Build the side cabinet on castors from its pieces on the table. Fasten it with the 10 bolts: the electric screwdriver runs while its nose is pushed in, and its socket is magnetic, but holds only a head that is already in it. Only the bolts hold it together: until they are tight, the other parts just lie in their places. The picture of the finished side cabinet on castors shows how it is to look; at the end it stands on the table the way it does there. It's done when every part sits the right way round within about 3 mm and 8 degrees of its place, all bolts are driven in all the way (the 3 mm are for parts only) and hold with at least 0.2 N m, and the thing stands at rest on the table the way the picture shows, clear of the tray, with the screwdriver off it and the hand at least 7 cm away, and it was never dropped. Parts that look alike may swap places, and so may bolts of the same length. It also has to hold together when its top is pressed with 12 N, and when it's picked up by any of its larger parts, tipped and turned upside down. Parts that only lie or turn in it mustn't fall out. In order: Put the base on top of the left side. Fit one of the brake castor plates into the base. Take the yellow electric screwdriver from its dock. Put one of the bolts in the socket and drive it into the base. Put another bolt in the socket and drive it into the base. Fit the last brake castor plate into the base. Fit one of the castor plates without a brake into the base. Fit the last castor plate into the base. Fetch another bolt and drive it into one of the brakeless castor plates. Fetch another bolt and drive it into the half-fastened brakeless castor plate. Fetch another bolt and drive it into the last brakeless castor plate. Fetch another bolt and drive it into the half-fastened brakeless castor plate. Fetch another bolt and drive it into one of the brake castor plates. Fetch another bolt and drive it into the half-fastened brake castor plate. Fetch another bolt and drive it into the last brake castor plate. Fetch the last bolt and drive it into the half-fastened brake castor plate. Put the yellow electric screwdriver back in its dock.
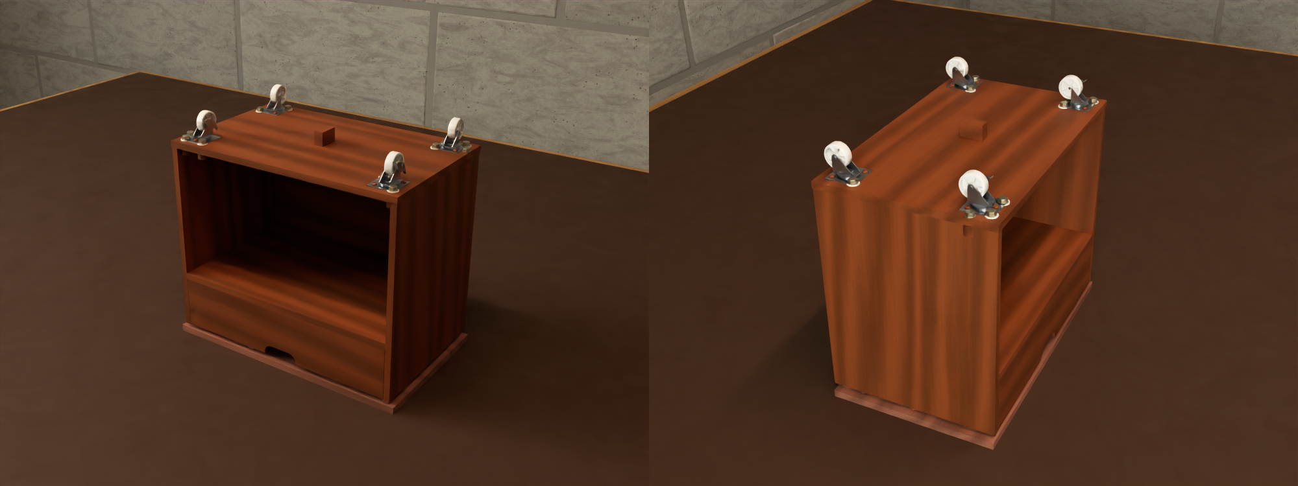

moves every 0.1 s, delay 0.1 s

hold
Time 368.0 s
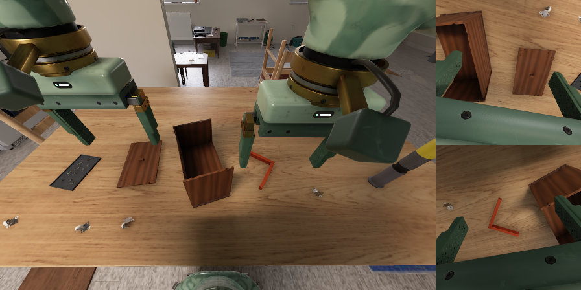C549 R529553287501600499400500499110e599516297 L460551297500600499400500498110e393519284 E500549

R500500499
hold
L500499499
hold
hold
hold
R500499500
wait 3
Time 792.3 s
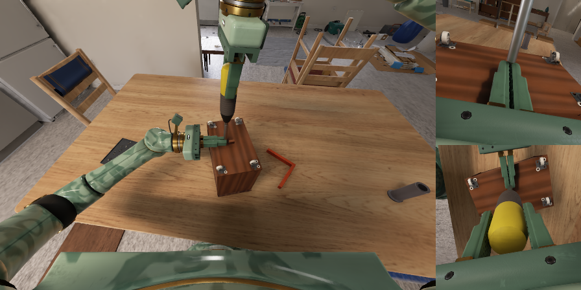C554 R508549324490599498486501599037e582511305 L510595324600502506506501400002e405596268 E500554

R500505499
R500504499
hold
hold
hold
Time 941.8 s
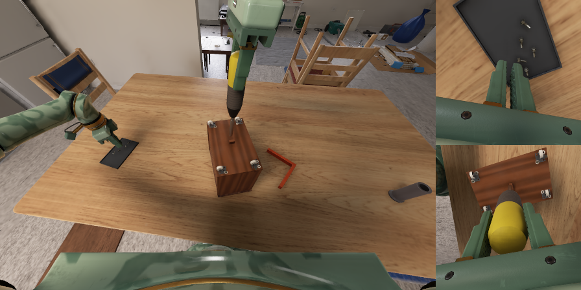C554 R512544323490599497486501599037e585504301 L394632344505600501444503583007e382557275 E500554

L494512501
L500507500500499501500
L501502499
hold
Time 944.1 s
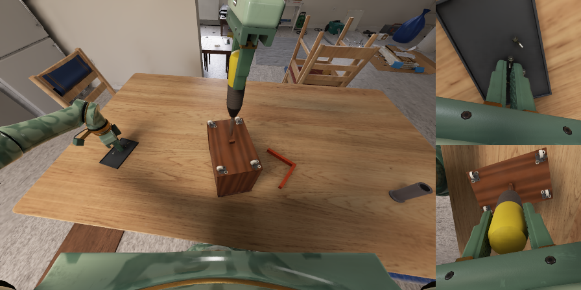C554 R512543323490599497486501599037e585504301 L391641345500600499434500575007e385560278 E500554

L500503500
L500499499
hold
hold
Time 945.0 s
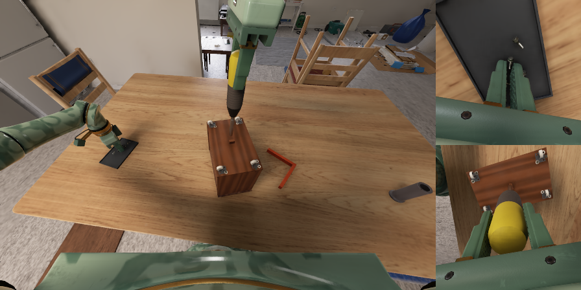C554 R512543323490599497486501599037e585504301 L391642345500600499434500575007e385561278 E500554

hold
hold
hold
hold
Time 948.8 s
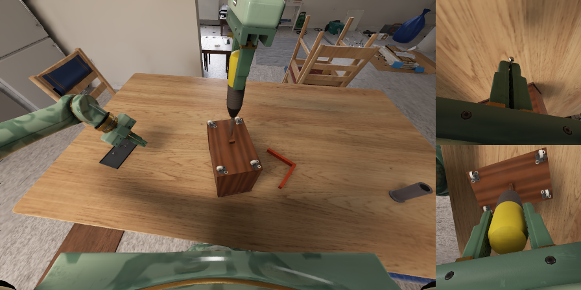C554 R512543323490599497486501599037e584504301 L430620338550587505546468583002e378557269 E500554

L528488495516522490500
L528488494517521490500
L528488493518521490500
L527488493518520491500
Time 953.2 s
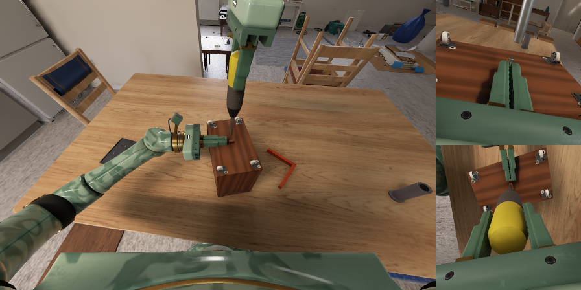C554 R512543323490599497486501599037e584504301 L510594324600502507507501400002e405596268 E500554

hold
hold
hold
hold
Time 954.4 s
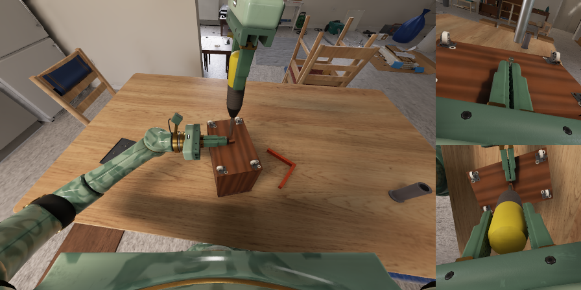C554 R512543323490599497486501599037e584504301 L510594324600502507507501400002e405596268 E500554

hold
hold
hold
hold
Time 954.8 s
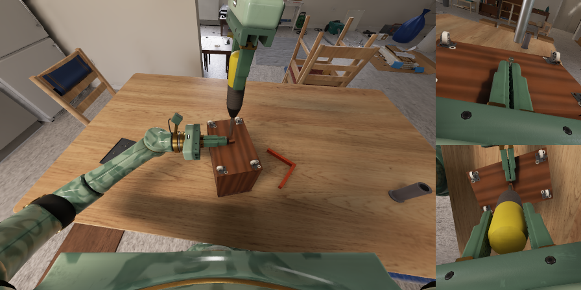C554 R512543323490599497486501599037e584504301 L510594324600502507507501400002e405596268 E500554

hold
hold
hold
hold
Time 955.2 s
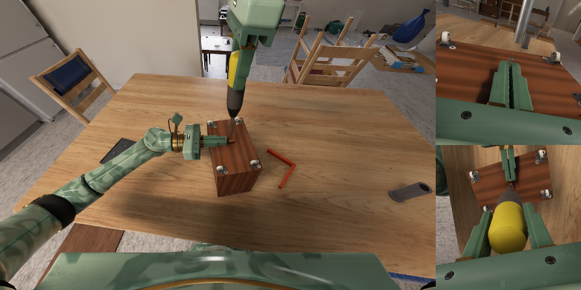C554 R512543323490599497486501599037e584504301 L510594324600502507507501400002e405596268 E500554

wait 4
R498501500
R494505500
R492507500
R493507500
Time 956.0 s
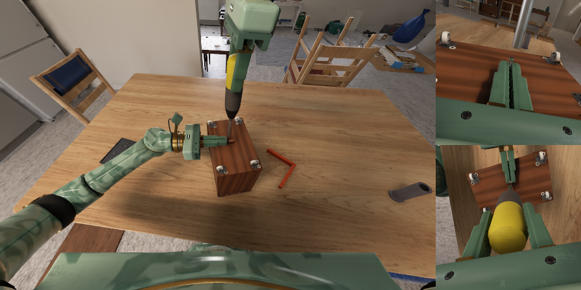C554 R510545323490599497486501599037e584505301 L510594324600502507507501400002e405596268 E500554

R496505500
R499503500 L500500499
R500501500
R500503499
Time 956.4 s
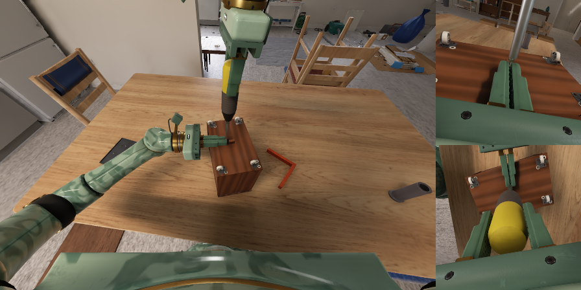C554 R509547324490599497486501599037e582506302 L510594324600503507507501400002e405596269 E500554

R500504499
R500505499
R500505500
R501506500
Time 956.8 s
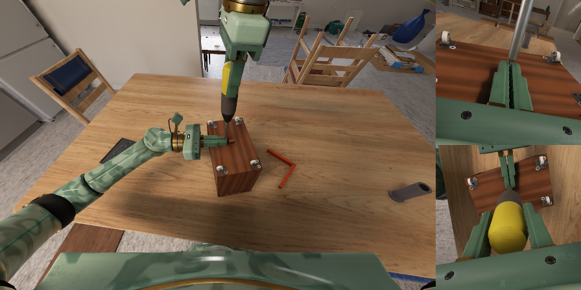C554 R509548324489599498486501599037e583507303 L510594324600503507507501400002e405596269 E500554

hold
R500504500
hold
hold
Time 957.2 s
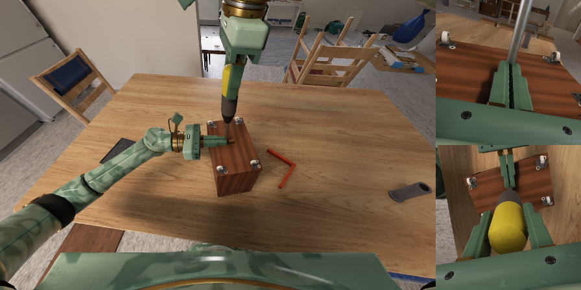C554 R509550324490599498486501599037e583508303 L510594324600503507507501400002e405596269 E500554

hold
hold
R501501499
R500499499
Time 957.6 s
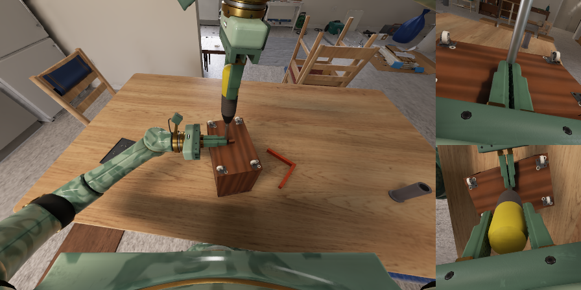C554 R509550324490599498486501599037e582508303 L510594324600503507507501400003e405595269 E500554

hold
hold
hold
R500500499
hold
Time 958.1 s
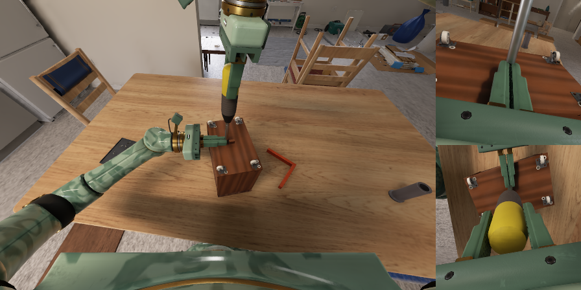C554 R509549324490599497486501599037e582507303 L510594324600503507507501400002e405596269 E500554

hold
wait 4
L500500500500500500508
hold
hold
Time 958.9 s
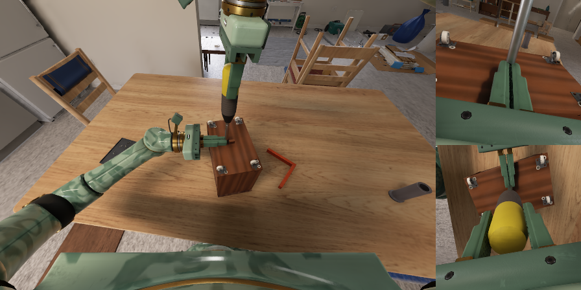C554 R509549324490599498486501599037e582507303 L510594324600503506506501400008e405595269 E500554

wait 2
R500496499
R500491500
R496483504
R491479509
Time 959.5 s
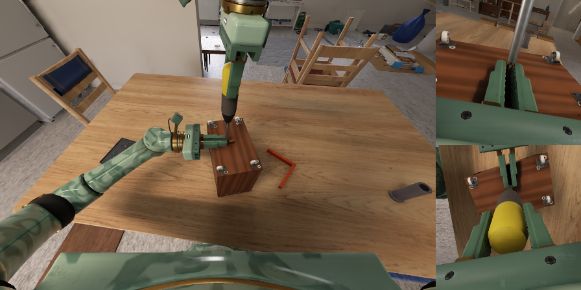C554 R509548324490599497486501599037e582506302 L510594324600503506506501400009e405595269 E500554

R484485521
R478493532
R475498538
R476500538
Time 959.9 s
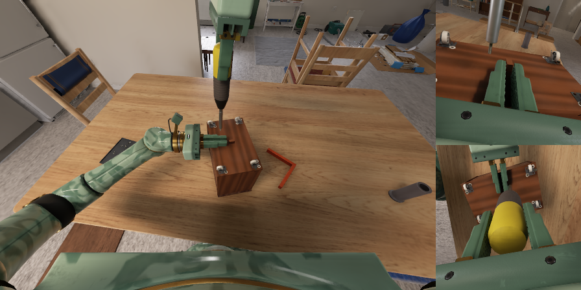C554 R503542332490599497486502599037e572503303 L510594324600503507506501400009e405595269 E500554

R480504530
R486509520
R493511509
R498509503
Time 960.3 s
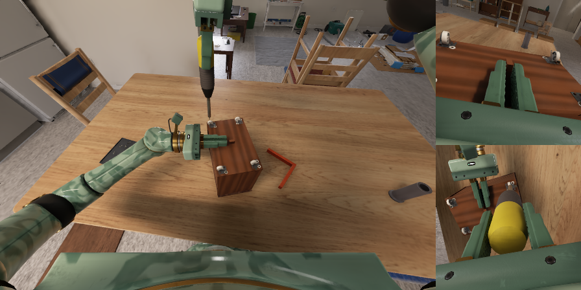C554 R494544344490599497486502599037e557505303 L511594324600503506506501400009e405595269 E500554

hold
R501500499
hold
hold
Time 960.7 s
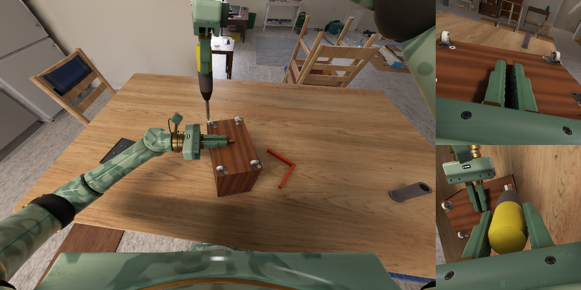C554 R493547345490599498486501599037e557507304 L510594324600503506506501400009e405595269 E500554

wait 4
R500499499
R500500499
R500502500
R500503500
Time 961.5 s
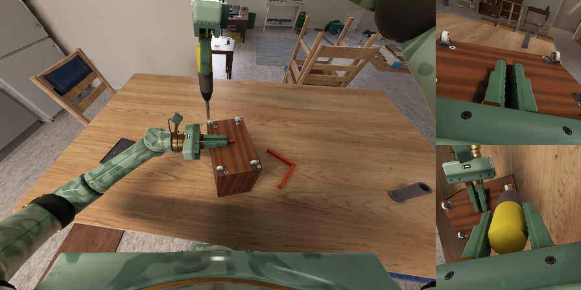C554 R493548345490599498486501599037e557507304 L510594324600503506506501400009e405595269 E500554

R500503499
R502502498
R502501498
R501500499
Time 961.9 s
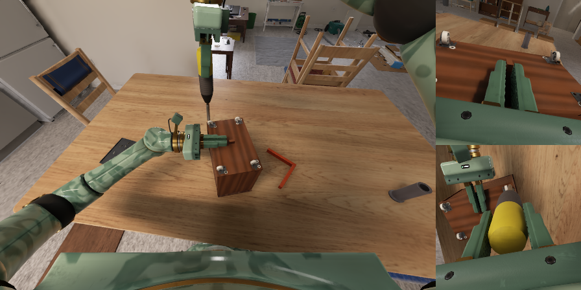C554 R494550345490599498486501599037e558508305 L510594324600503506506501400009e405595269 E500554

R500500500
R500500500
R500500499
R500501499
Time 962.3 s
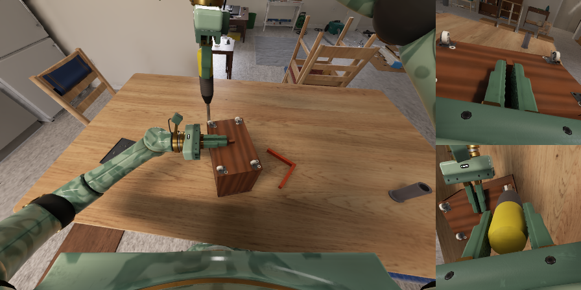C554 R494550345490599498486501599037e558508305 L510594324600503506506501400009e405595269 E500554

R501501500
R501500500
R501500499
R500501499
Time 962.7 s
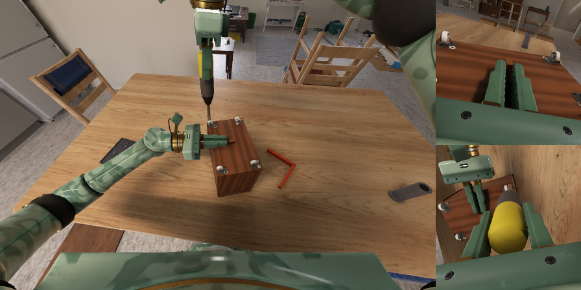C554 R494551345490599497486501599037e559509305 L510594324600503506506501400009e405595269 E500554

R500502499
R500503499
R501503498
R500498499
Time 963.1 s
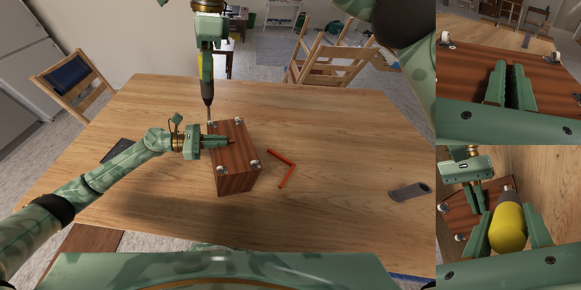C554 R494553345490599498486500599037e560510306 L510594324600503507507501400009e405596269 E500554

hold
hold
hold
hold
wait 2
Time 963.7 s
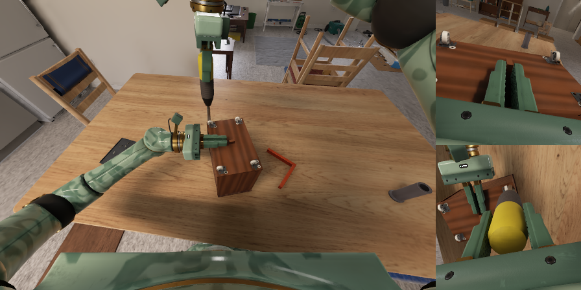C554 R494552345490599498486501599037e559509306 L510594324600503506506501400009e405595269 E500554

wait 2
R500500500
hold
R498500500
R497500499
R499500498
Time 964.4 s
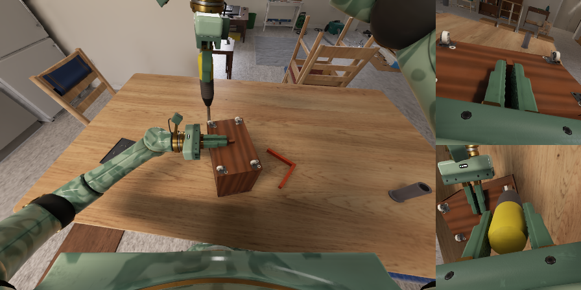C554 R494553345490599497486501599037e559509306 L510594324600503507506501400009e405595269 E500554

R502500497
R504500499
R504500501
R502500502
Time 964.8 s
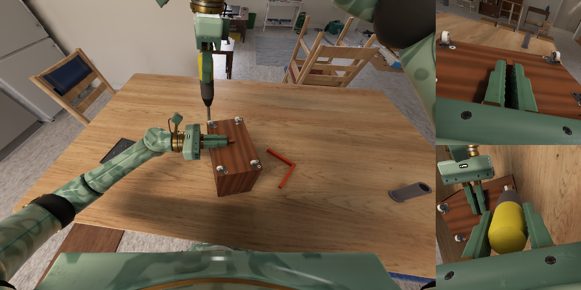C554 R494553345489599498486500599037e560510306 L510594324600503507506501400009e405595269 E500554

R499500503
R497500501
R497499499
R499499497
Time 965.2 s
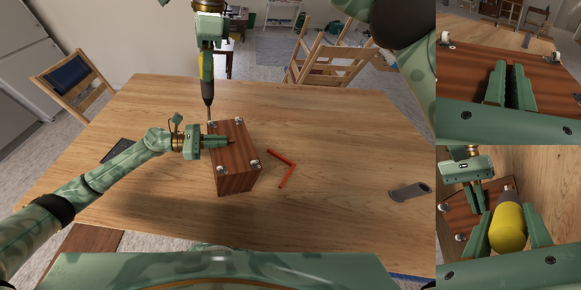C554 R494553346490599497486502599037e559510306 L510594324600503507506501400009e405596269 E500554

R501499497
R502499499
hold
R500500500
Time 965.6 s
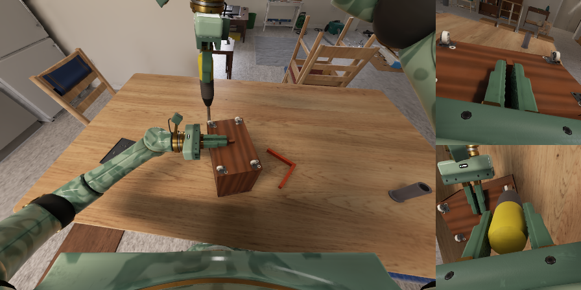C554 R494553345490599498486501599037e560509306 L510594324600503507506501400009e405595269 E500554

R500501500
R500502500
R500503500
hold
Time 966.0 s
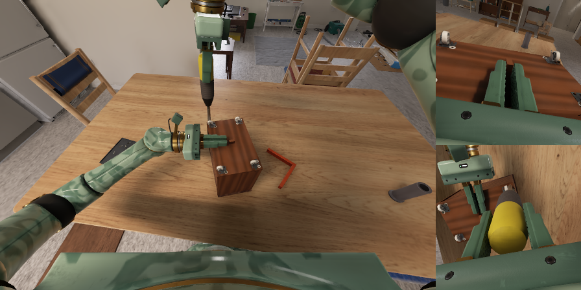C554 R494553345490599498486501599037e559510306 L510594324600503507507501400009e405596269 E500554

hold
R499502500
hold
R500502500
